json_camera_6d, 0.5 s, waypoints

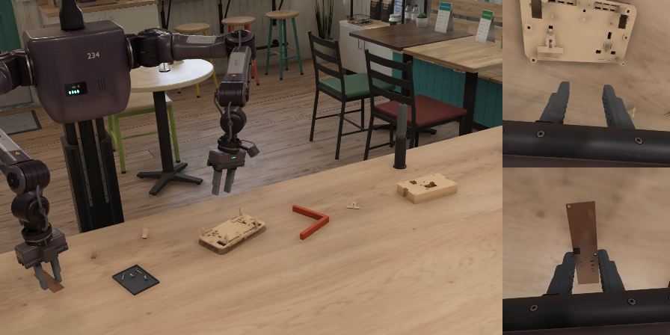R -501 283 1485, 9 91 42, 71 -35 61, 28. L -87 64 1744, -17 94 29, -66 11 -75, 40. Base. Camera 1662, -5 -91 -41
{"right": {"position": [-0.501, 0.283, 1.485], "rotation": [-0.701, -0.242, 0.671, 0.708, -0.350, 0.613], "gripper": 0.028}, "left": {"position": [-0.087, 0.064, 1.744], "rotation": [0.733, 0.322, -0.600, -0.658, 0.109, -0.745], "gripper": 0.040}, "base": [0.000, 0.000, 0.000]}

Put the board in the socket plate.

{"right": {"position": [-0.451, 0.196, 1.530], "rotation": [-0.459, -0.319, 0.829, 0.714, -0.688, 0.131], "gripper": 0.018}, "left": {"position": [-0.196, 0.042, 1.708], "rotation": [0.677, 0.545, -0.494, -0.321, -0.385, -0.865], "gripper": 0.040}, "base": [0.000, 0.000, 0.000]}
